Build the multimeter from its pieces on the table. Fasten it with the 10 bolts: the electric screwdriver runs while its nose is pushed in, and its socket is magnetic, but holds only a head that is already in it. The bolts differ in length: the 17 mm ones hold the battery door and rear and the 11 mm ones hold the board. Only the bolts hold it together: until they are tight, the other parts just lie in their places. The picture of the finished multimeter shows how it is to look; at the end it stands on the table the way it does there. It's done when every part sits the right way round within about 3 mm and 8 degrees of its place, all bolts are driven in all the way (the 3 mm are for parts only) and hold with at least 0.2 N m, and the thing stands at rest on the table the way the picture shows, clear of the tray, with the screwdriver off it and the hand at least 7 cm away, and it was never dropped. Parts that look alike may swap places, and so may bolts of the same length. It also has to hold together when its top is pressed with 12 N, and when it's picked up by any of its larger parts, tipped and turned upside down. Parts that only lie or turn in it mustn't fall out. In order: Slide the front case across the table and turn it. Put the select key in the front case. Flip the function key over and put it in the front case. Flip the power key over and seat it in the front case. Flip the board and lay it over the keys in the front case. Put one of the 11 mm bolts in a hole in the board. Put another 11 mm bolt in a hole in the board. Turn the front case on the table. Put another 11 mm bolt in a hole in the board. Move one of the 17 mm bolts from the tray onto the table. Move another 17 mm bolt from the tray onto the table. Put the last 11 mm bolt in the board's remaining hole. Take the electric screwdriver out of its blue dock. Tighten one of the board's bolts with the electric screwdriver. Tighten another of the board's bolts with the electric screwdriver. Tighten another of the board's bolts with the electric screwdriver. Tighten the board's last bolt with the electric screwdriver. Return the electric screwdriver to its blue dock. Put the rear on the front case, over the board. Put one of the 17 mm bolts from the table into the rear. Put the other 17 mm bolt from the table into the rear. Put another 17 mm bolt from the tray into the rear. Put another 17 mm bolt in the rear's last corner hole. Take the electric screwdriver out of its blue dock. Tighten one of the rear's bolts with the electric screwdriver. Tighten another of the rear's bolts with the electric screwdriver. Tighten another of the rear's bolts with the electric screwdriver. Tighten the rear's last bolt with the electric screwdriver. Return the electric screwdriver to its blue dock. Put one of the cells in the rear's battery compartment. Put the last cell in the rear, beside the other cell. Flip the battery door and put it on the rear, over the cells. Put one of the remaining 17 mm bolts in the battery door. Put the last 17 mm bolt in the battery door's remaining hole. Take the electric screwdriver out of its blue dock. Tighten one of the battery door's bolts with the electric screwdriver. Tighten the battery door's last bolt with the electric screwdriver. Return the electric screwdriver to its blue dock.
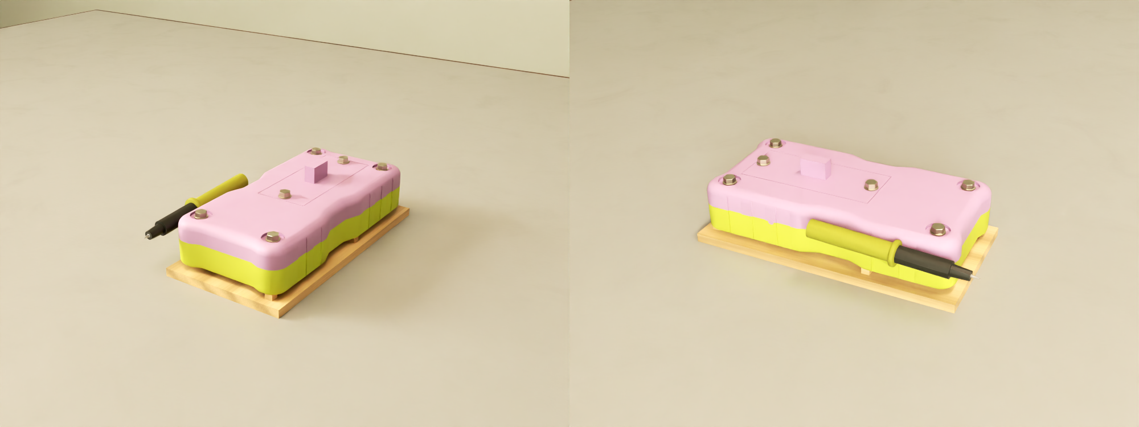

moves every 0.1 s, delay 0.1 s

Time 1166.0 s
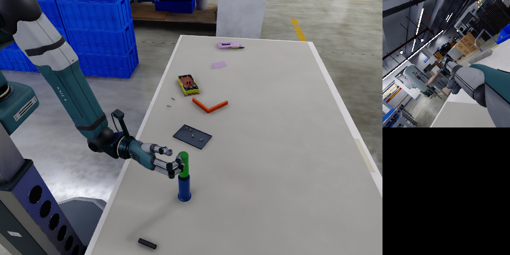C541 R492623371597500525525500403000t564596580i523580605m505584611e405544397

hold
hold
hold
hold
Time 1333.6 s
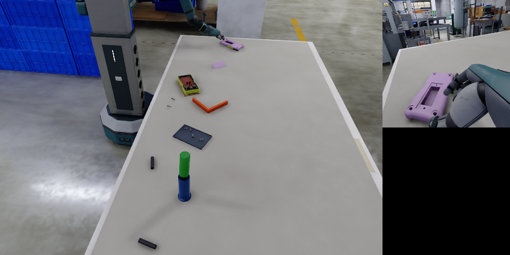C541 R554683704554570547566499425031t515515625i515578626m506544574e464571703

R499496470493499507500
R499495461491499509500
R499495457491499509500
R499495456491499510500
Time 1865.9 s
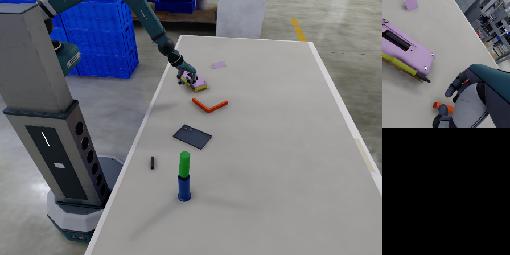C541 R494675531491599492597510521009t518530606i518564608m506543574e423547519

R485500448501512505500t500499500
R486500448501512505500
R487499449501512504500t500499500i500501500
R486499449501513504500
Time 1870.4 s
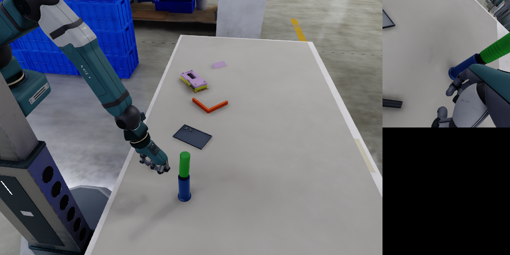C541 R465678400473596512588529463014t517526606i517567608m506543574e408545420

R502520501
R500511500
R500503500
hold
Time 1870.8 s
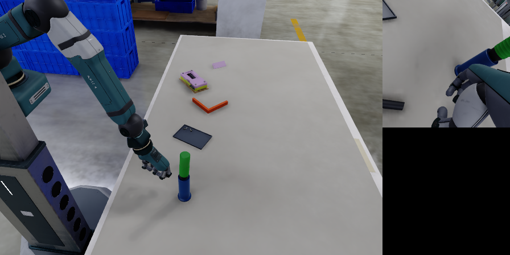C541 R465686401473596511588530464014t517526606i517567608m506543574e411551419

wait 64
R500500501500499500500
R498500506498496498500
R496499512496492496500
R495498517494489494500
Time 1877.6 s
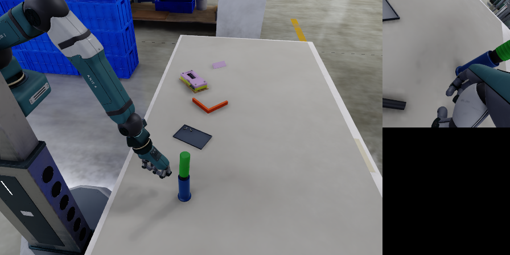C541 R465686402474596509590527467014t517526606i517567608m506543574e411550419

R495498520494487494500
R494498521493487493500
R494499521493487493500
R494499521493486493500
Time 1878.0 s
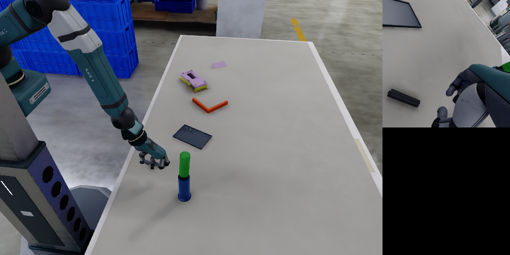C541 R463685409483598495597516482014t517526606i517567608m506543574e411547424

R495499520492486493500
R495499521492487493500
R494499520493488494500
R495499517494489495500
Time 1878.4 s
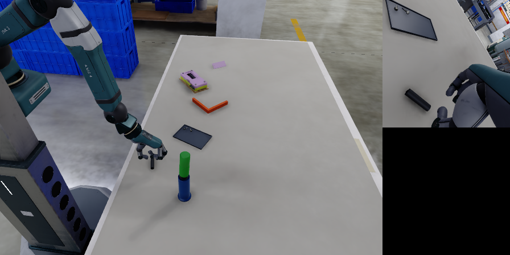C541 R462684417495598482600505500014t517526606i517567608m506543574e411546428

R497499513495492496500
R499500508
R499501503499499499500
R500500501
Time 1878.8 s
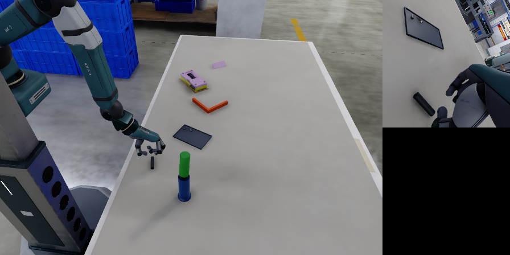C541 R461684421502597476600501509014t517526606i517567608m506543574e412546432

R500500501500500500500
hold
R500500500
hold
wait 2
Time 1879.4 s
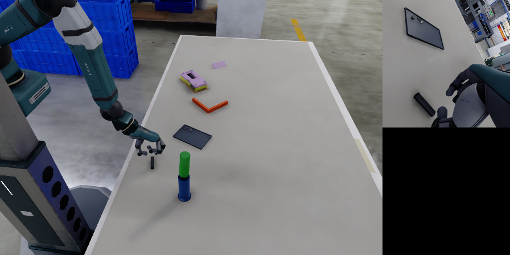C541 R461684421502597476600500510014t517526606i517567608m506543574e412546432

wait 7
R500501500
R500508500
R500518500
R500525500
R500526500
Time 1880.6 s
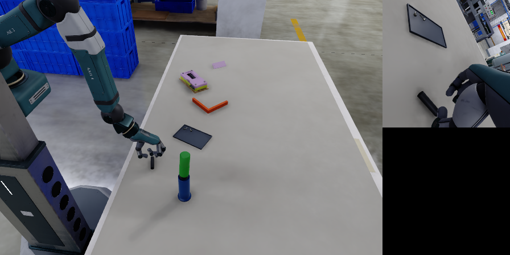C541 R461689421502597476600501509014t517526606i517567608m506543574e414549431

R500522500
R500516501
R500509501
hold
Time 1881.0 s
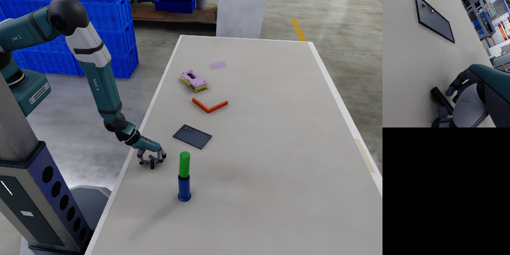C541 R461697421502597476600501510014t517526606i517567608m506543574e418557430

hold
R500500500t501505500i501495500
hold
Rt500504500i500495500
Rt500502500i500495500
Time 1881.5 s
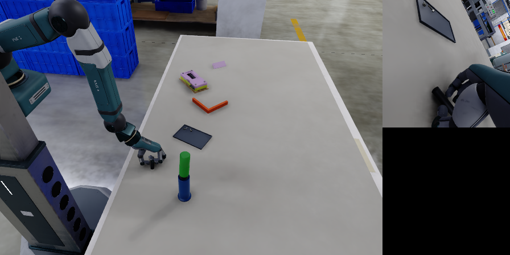C541 R461698421502597476600500510009t518529606i518564608m506543574e418558430

Ri501495500
Rt500502500i501494500
Rt500503500i501494500
Rt500500499i500499499
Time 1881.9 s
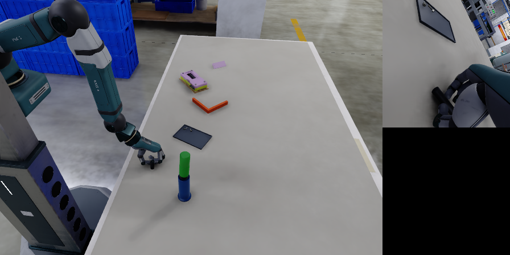C541 R461698421502597476600500510004t518532607i519559608m506543574e418558430

Rt500502498i500498497m500500499
Rt501504497i501496496m500500497
Rt501505498
Ri501495498m500500497
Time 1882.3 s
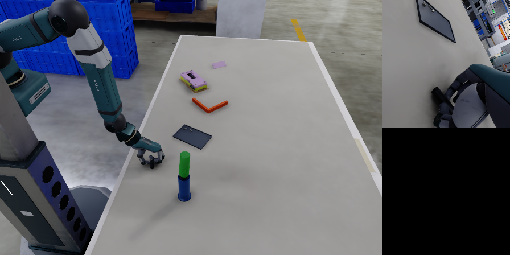C541 R461698421502597476600500510002t518533606i519557607m506543573e418558430

Rt500504498i501494497m500500497
Rm500500497
Ri501494497m500500497
Rm500500497
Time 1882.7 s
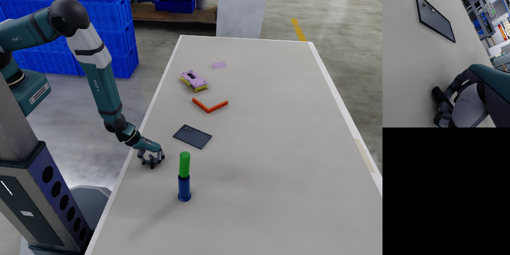C541 R461698421502597476600500510002t518534606i519557608m506544568e418558430

Rm500500497
Rm500500497
hold
R500500500502503500500m500501498
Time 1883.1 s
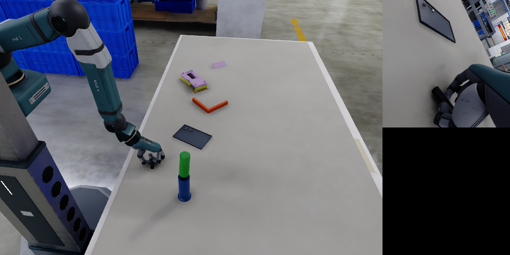C541 R461698421502597476600500510002t518534606i519557608m506544565e418558430

R500500500505506500500
R500500500506509500500m500501499
R500500499507510500500
R500500499507510500500
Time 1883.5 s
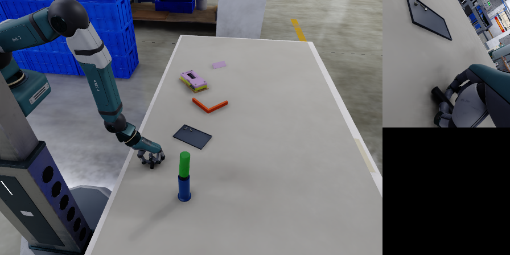C541 R461698422500599483600500500002t518534606i519557608m506545563e418558430

R499500500507510500500
R499500500507510499500
R500501500507510499500
R500501500507510499500
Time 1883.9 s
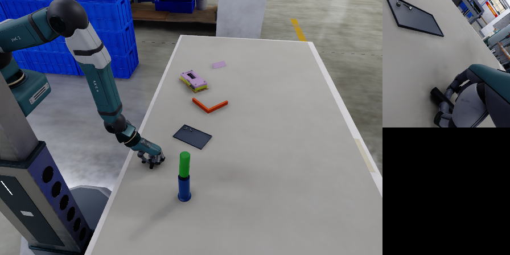C541 R461698422499600492599500488002t518534606i519557608m506545563e418558429

R500500500507510499500
R499500500507510499500
R499500500507510498500
R499500500506510498500
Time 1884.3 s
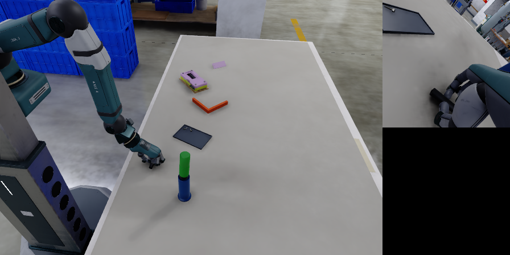C541 R461698422500600502596500474002t518534606i519557608m506545563e418558429

R499500499506510498500
R500501500507510497500
R500501500507510497500
R500500500506509497500
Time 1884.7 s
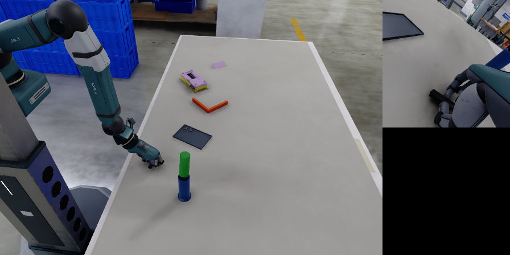C541 R461698423505599512592500460002t518534606i519557608m506545563e418559428

R500500500506509497500
R499501500507510496500
R499501500507510496500
R499500500506509495500
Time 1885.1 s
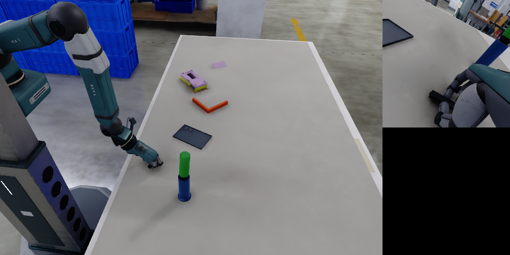C541 R461698423513597521584500446002t518534606i519557608m506545563e418560427

R499501500506509495500
R499501500507509495500
R499501500507509495500
R499500500506509494500
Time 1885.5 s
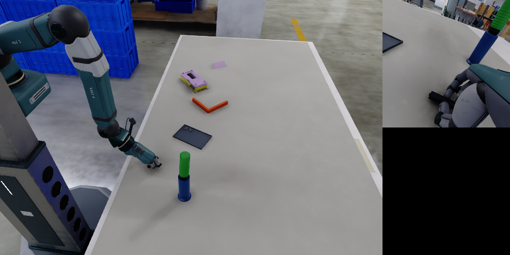C541 R461698423522594527577500436002t518534606i519557608m506545563e418562427

R500501500506509494500
R500501500506508494500
R499501500506508493500
R499500500506508493500
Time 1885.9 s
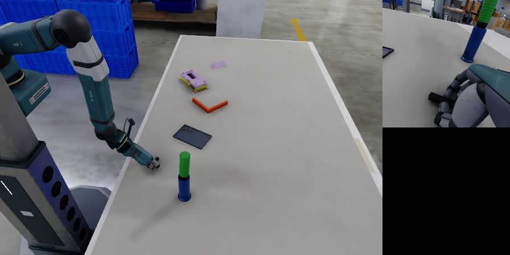C541 R462698423534589532568500427002t518534606i519557608m506545563e419564426

R499501500507508493500
R499501500506508492500
R499501500506507491500
R499501500506507491500
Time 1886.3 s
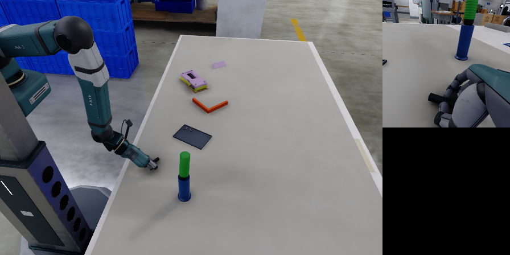C541 R462698423545582535561500421002t518534606i519557608m506545563e420568426

R500501500506506491500
R500501500506506492500
R499502501506505492500
R499502501504503495500
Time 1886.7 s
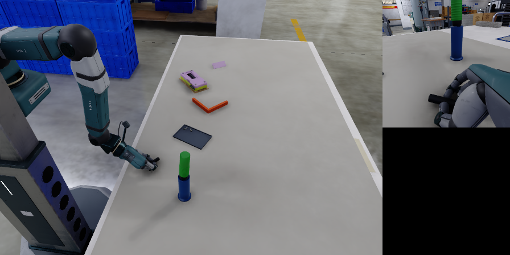C541 R462697423558573536553500415002t518534606i519557608m506545562e421573425

hold
hold
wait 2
Rt500503499i500495498
Rt500501500i500499500
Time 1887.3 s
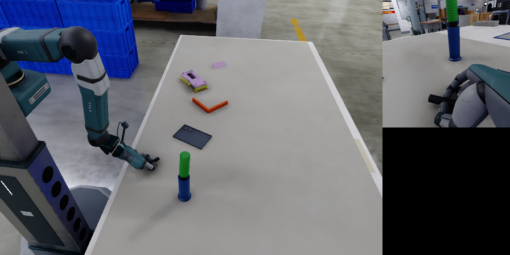C541 R462697423562569537551500414002t518534606i519557608m506545562e421575425

Rt500499500i500501500
Rt500496500i500504500
Rt500494500i500507500
R500503501t500492500i499510500m500500503
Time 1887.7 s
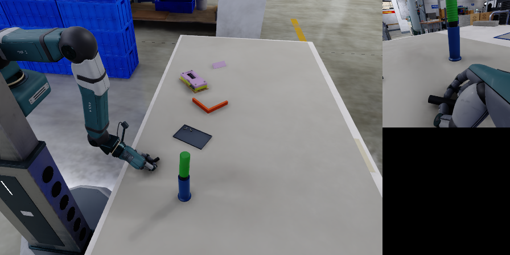C541 R462697423562569537551500414006t517531606i519560608m506545562e421575425

Rt500496500i499506500m500498509
Rm500497511
Rm499499513
hold
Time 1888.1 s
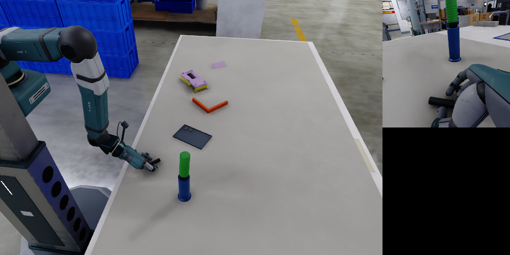C541 R462696423562569537551500414014t517526606i518567608m507542568e421574425

R500504502m499501510
R500496502499498501500m500502510
R500489502496496504500m500503510
R501487501493494506500m500503507
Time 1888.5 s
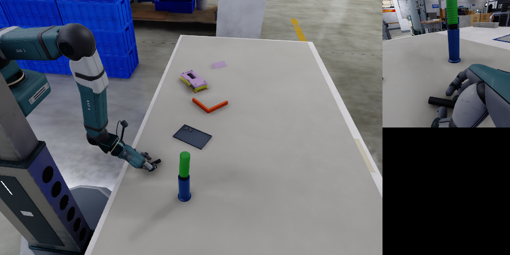C541 R461694423560571536552499415014t517526606i518567608m506543578e421572425

R500488499490491509500m500500499
R500490497489490510500m500498496
R499491497489489511500
R499491497489489511500m500498497
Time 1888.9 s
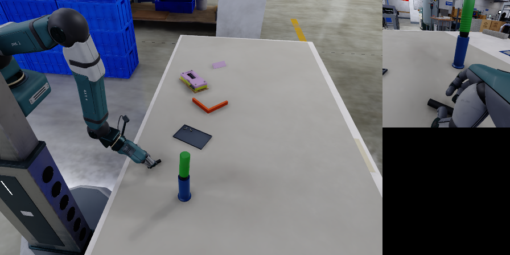C541 R461690422546583532562495422015t517526606i518567608m506544579e418563425

R499491497490489511500m500499498
R499491497490489510500m500501497
R499492497490488510500
R499493497490487510500
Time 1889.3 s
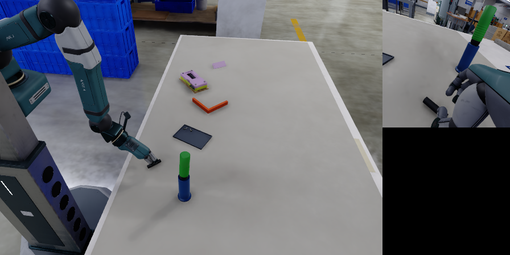C541 R460687420528593525575495434014t517526606i518567608m506543575e415554425

R499493497491488510500
R499493498493489509500
R499495498495492507500
R500497499497495504500
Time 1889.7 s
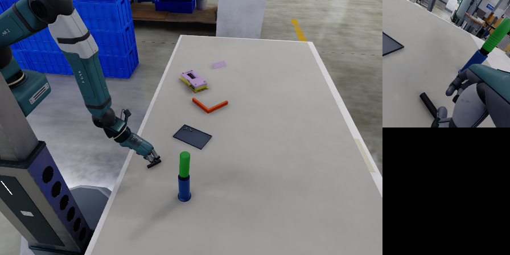C541 R458685419512598517585499448015t517526606i518567608m506544574e412548426

hold
R500500500
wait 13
Rt500500501i499501501
Rt501495508i498508510
Rt501483516i497521516
